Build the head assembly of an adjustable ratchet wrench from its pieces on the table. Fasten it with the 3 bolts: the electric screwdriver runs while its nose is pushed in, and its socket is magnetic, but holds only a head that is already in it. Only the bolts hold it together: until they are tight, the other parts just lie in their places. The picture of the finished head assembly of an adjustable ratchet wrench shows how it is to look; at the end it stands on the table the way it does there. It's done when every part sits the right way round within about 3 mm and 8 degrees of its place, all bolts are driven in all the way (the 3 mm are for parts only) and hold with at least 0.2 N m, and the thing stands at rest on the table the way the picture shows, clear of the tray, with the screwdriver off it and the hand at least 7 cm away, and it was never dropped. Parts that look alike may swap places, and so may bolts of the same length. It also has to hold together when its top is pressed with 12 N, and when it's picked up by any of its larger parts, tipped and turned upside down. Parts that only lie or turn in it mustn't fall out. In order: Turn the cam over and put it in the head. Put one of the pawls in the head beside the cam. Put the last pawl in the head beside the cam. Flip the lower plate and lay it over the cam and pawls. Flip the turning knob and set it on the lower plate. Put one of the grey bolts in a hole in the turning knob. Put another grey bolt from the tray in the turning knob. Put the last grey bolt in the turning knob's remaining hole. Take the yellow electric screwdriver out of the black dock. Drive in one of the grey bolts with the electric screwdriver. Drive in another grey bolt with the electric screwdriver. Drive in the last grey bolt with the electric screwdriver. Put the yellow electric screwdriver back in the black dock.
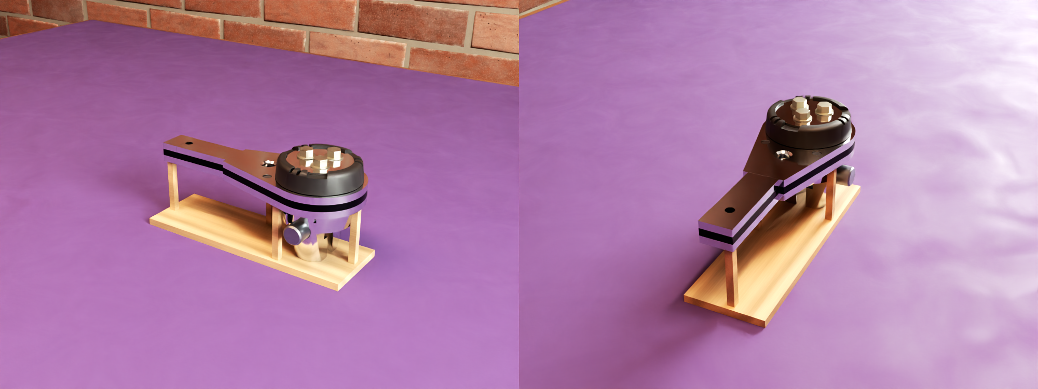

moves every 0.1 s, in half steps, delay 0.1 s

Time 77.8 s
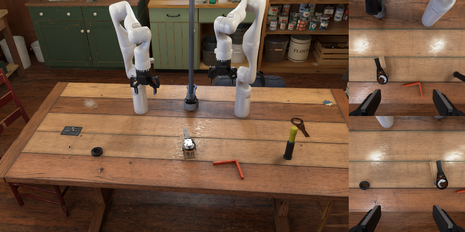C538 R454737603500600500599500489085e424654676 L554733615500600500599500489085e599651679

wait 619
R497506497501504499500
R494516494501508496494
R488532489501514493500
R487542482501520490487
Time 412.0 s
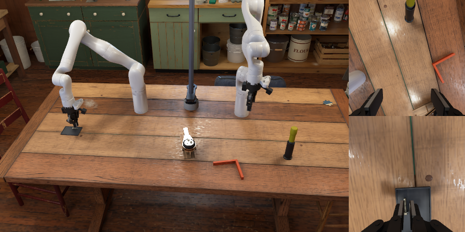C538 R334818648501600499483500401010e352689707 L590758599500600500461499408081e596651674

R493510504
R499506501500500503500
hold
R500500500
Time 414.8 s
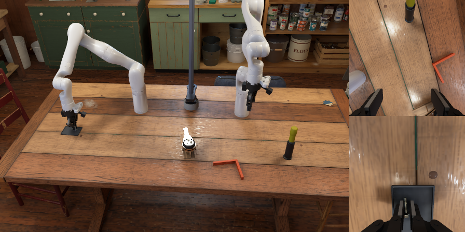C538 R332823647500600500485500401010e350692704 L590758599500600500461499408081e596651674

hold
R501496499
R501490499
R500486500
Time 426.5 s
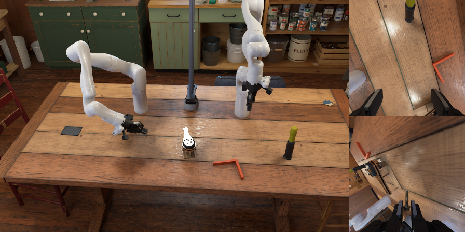C538 R456799603579559517441565548013e370695638 L590758599500600500461499408081e596651674

R594484463537524491500
R594488466537524491500
R594488466539522491500
R594484463539522491500
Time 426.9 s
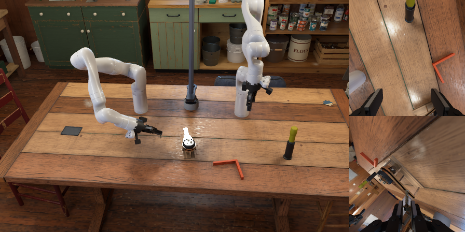C538 R476796595585550519455550574013e379699626 L590758599500600500461499408081e596651674

R593484464541520492500
R593484464541518492500e541534448
R584490467537516491500
R572498475531514494500
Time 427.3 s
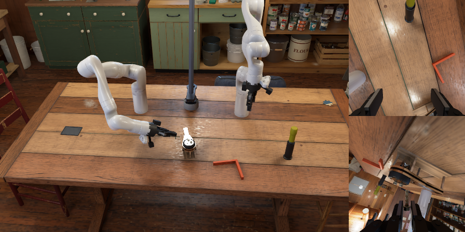C538 R494793588589540521466529590013e389706614 L590758599500600500461499408081e596651674

R551506482521510495500
R534512488514506497500
R515512493507504498500
R504508499
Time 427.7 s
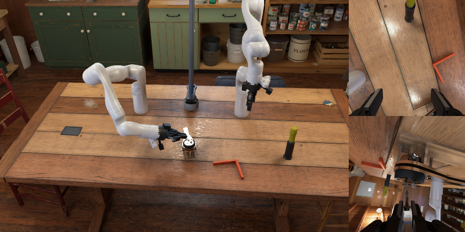C538 R504794585592535521473516595013e393711609 L590758599500600500461499408081e596651674

R499504499
hold
hold
R500500500
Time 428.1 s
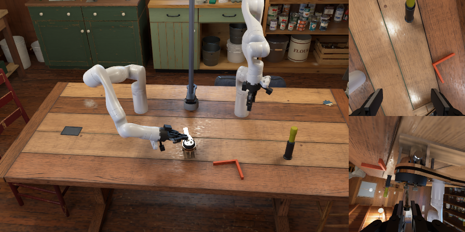C538 R504795584592535520473516595013e393711609 L590758599500600500461499408081e596651674

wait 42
R500504500
R500506500
R501508499
R501508499
R501510501
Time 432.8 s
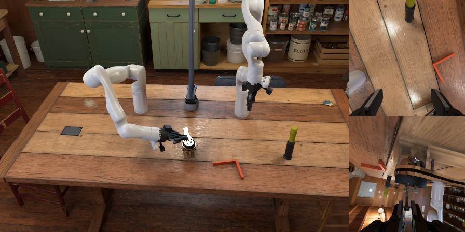C538 R504796584592535520473516595013e393712608 L590758599500600500461499408081e596651674

R501510501
R500508500
R500506500
R500504500
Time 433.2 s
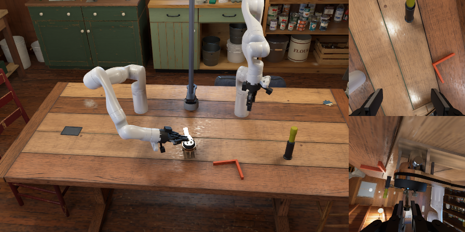C538 R504798584592535520473516595013e393714608 L590758599500600500461499408081e596651674

hold
R499502501
hold
R499504501
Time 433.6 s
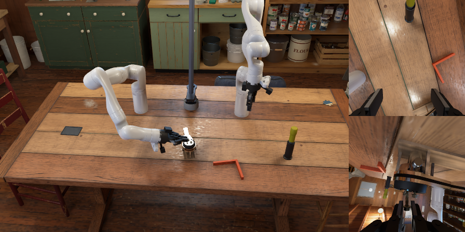C538 R505799584592534520473516595013e393714608 L590758599500600500461499408081e596651674

R499504501500500500500
R499506501
R499508501
R499508501501500501500
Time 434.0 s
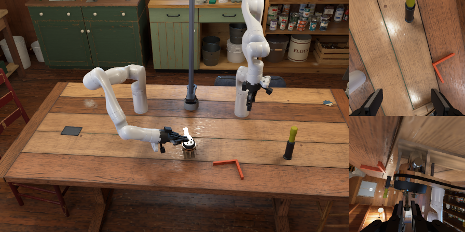C538 R505799584592534520473516595013e393715607 L590758599500600500461499408081e596651674

R500506500504500501500
R501506499509500503500
R500504497510500504500
R500504497510500504500
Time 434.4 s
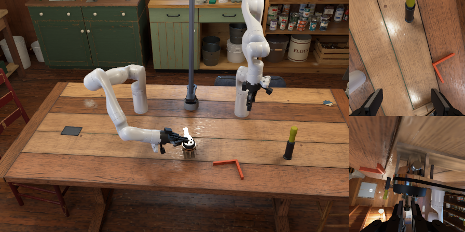C538 R505800584591535521473512596013e395715606 L590758599500600500461499408081e596651674

R500504497510500501500
R500506497510500501500
R500506497509500503500
R500504497509500503500
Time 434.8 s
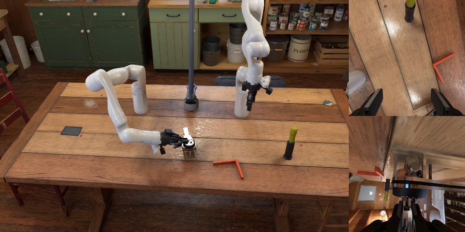C538 R505802584591535524473504596013e397716605 L590758599500600500461499408081e596651674

R501502499507500501500
R500502500
hold
hold
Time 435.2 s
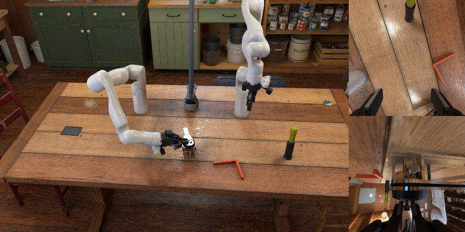C538 R505802583590534525473501596013e398717604 L590758599500600500461499408081e596651674

hold
hold
R500500500500500500514
R500500500500500500507
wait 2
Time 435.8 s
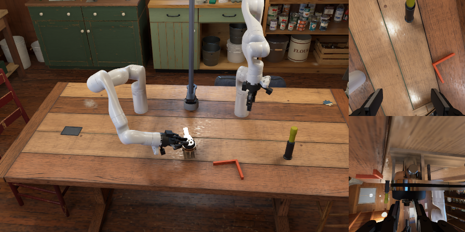C538 R505802583590534525473501596025e398717604 L590758599500600500461499408081e596651674

hold
hold
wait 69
L500500500500500500503
R499496499 L506500497500502500500
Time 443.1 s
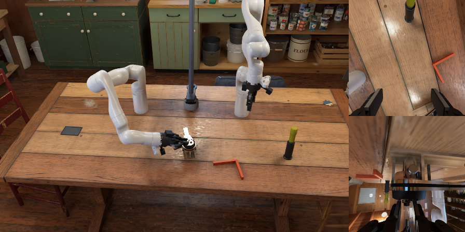C538 R505802583590534525473501596020e398717604 L590758599500600500461499408081e596651674

R494492497 L515502493500506500496
R483486497500500503500 L529504484500512500500
R469478501499500507500 L541506478500516500488
R459472508497500511500 L550508474500520500500
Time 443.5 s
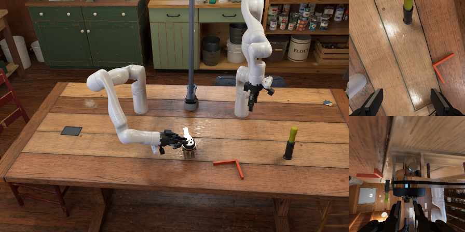C538 R502800583590536525473500596020e397712607 L595759597500600500455499411072e594652671

R455470515496500516500 L557510472500524500500
R454472519495498517500 L560508469500524500495e494504461
R451472519495498520500 L563510469500524500500
R447474524495500523500 L564510468500526500500e509506456
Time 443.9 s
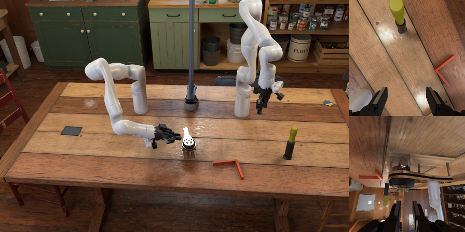C538 R493794586585546524473501596020e397697616 L607761591500600500440500420067e592653662

R445472528495500523500 L569512466499528499496e519508454
R436468532492500528500 L571512461499528499500e527510451
R423462537492500534500 L576512459500530500495e537512447
R420458537489498537500 L581512459500532500500e550514448
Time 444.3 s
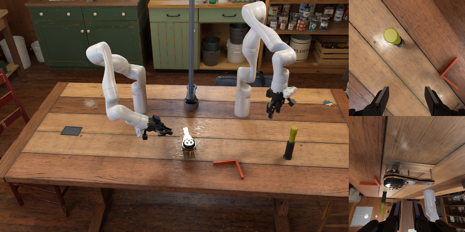C538 R477786593573566520473500596020e402679632 L624764582500600500423500437059e598655650

R419462538491498538500 L584512459500534500496e559516451
R416460538492498537500 L574518463500530500500
R414456540492498537500 L560522469497524500500
R413456538491498538500 L541522481497516500500
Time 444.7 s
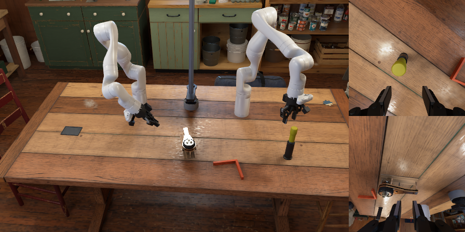C538 R461779600555582515473500596020e411663653 L638767575500600501411500454055e608659640

R416456541491498538500 L527518487499508499500
R421458538491500536500 L510514493500504500500
R426460537492498534500 L504510499
R421460535494498535500 L500504500
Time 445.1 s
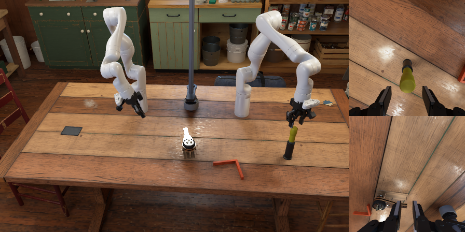C538 R442769610529595508473501596020e421654673 L643770573500600500408500460055e610660637

R419458535494498535500
R424460533494500533500
R437466528493500527500 L500500500
R458476521495500520500
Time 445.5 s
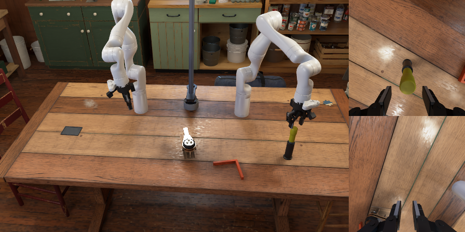C538 R427762616509600502473500596020e428652689 L643771573500600500409500460055e610660637

R475486512499500513500
R489496506502498507500
R496498501500498503500
hold
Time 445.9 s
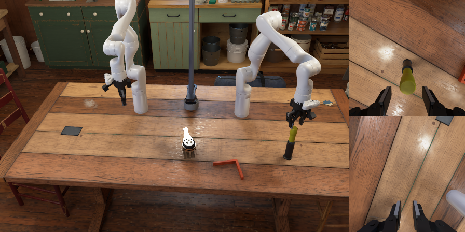C538 R422759618501600501473500596020e429652692 L643771573500600500409500459055e610660637

hold
hold
hold
R500500500
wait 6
L499500501
L497502503
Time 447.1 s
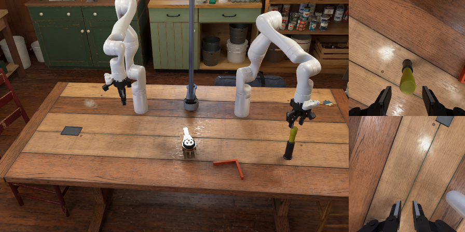C538 R422759618501600501472500596020e429652692 L643771573500600500409500459055e610660637

L496504504
L494510503
L496514501
L499518501
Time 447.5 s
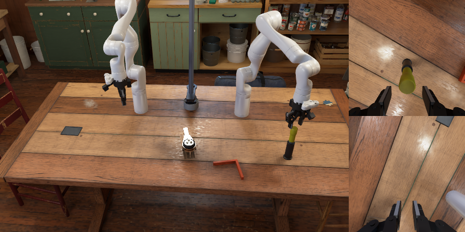C538 R422759618501600501472500596020e429652692 L642772574500600500409500459055e610660637

L501522501
L501524501
L500524500
L501524499
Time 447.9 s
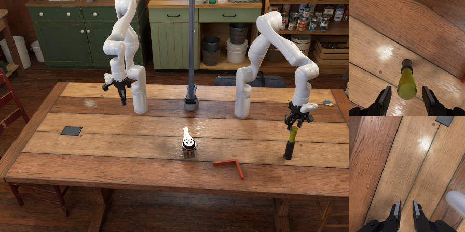C538 R422759618501600501472500596020e429652692 L642777574500600500409500459055e610661635

L500522500
L501514499
hold
L500502500
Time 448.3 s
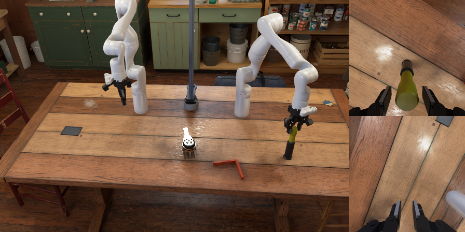C538 R422759618501600501472500596020e429652692 L642781574500600500409500459055e611662634

L500500500499500499465
L500500500
hold
hold
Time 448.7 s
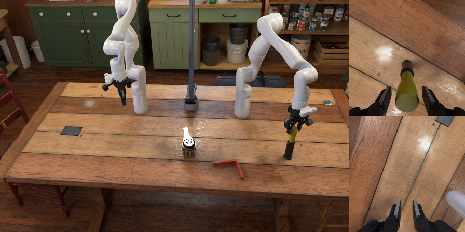C538 R422759618501600501472500596020e429652692 L642781574500600500409500459041e611662634

hold
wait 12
L500498500
L500492500
L500480500
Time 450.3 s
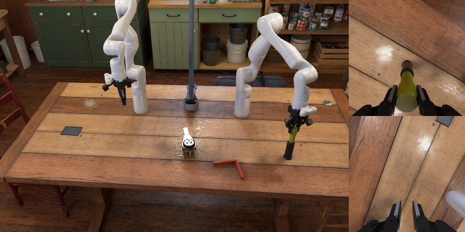C538 R422759618501600501472500596020e429652692 L642781574500600500409500459034e611661634

L501464501
L503452500
L500444500
L500438500
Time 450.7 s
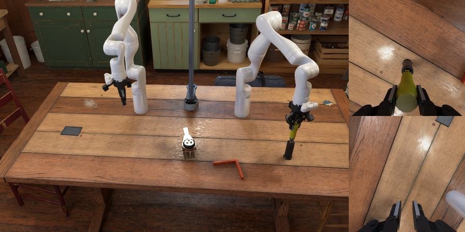C538 R422759618501600501472500596020e429652692 L642770574500600499409500459034e609660638

L499434499
L499434499
L497436497
L490446499501502501500
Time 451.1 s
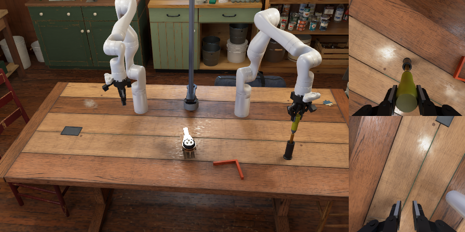C538 R422759618501600501472500596020e429652692 L642758574500600500409500460034e608658642

L475454500500506500500
L453468502500510500500
L435482504500514500500
L420492509500518500500
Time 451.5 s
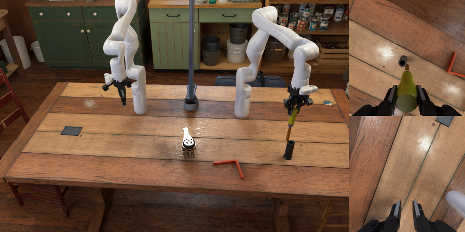C538 R422759618501600501472500596020e429652692 L633751574500600500406500466034e605656646

L405494509500520500500
L398498508500522500500
L395500508501522501500
L394498509500524500500
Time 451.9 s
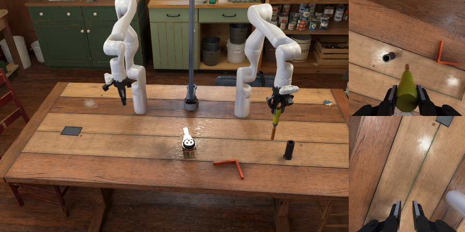C538 R422759618501600501472500596020e429652692 L612750576500600500402500481034e600654652

L391498509500524500500
L390500511500524500500
L394500509500524503500
L395500508500524503500
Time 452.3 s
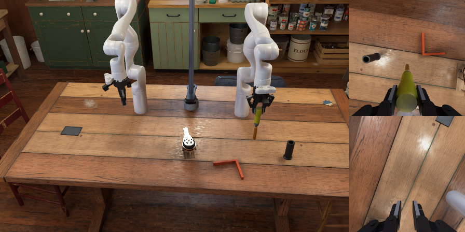C538 R422759618501600501472500596020e429652692 L589750578500600500400500499034e596654655

L395498508500522500500
L395500508500522500500
L398502508500522500500
L401504507500522500500
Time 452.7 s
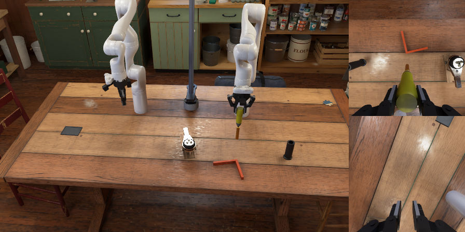C538 R422759618501600501472500596020e429652692 L566751579500600500401500516034e592655652

L400502506500522500500
L401500505499522501500
L403500506500522503500
L401500507499522501500
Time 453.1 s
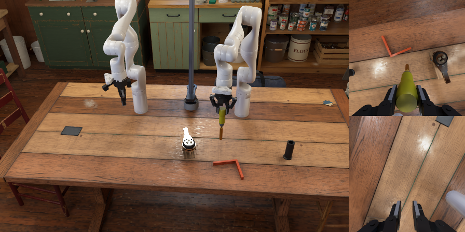C538 R422759618501600501472500596020e429652692 L543751581499600500406500534034e586656646

L397502509500522500500
L393502510500524500500
L391500509500524500500
L394500509499524501500
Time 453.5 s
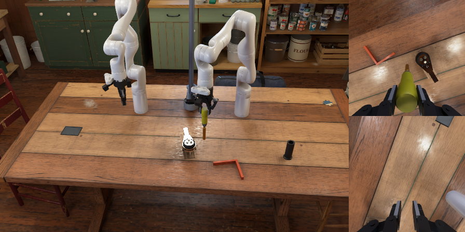C538 R422759618501600501472500596020e430652692 L522752583500600500412500548034e577661639

L408506509499520501500
L431510506499514501500
L453510505500510500500
L475510503500506500500
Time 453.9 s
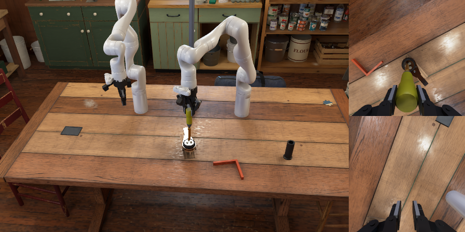C538 R422759618501600501472500596020e430652692 L507754584500600499418500558034e567665634

L490508502
hold
L500502500
hold
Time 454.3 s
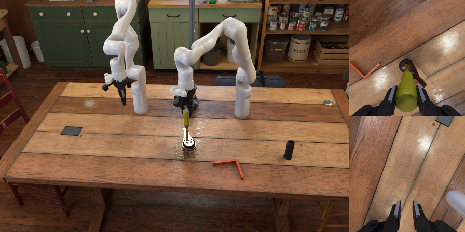C538 R422759618501600501472500596020e429652692 L505755584500600499419500559034e567666633

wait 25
L501502501
L501506501
L501508501
L501506501
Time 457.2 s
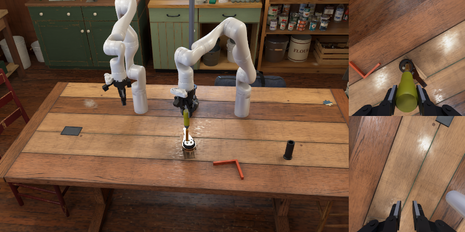C538 R422759618501600501472500596020e429652692 L506756584500600499419500559034e567666633

L501508501
L500508500
L500506500
L500506500
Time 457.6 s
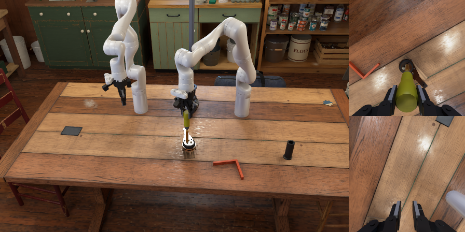C538 R422759618501600501472500596020e429652692 L506758585500600499419500559034e567666633

L500508500
L500506500
L499506501500502500500
L499508501
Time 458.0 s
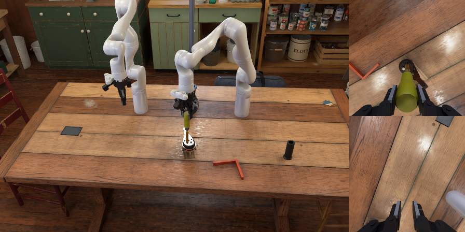C538 R422759618501600501472500596020e429652692 L506759585500600499419500559034e567666633

L499512501
L500514500
hold
L500512500
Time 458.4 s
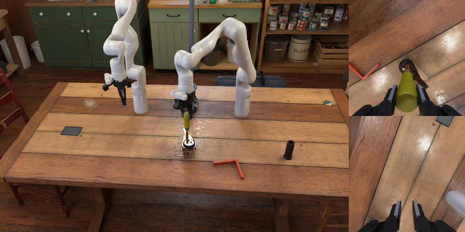C538 R422759618501600501472500596020e429652692 L506760585500600499419501559034e566666633

hold
L500512500
L500512500
L500514500
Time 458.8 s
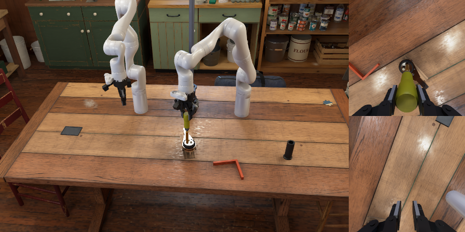C538 R422759618501600501472500596020e429652692 L506760585500600499419501559034e566666633

hold
hold
L501514501
hold
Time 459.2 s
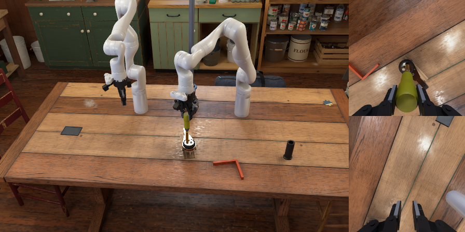C538 R422759618501600501472500596020e429652692 L506761585500600499419501559034e566666633

hold
L500514500
hold
L500514500
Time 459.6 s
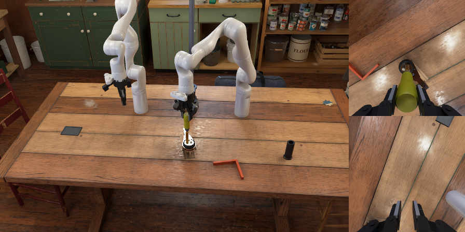C538 R422759618501600501472500596020e429652692 L506761585500600499419501559034e566666633

hold
L500514500
hold
hold
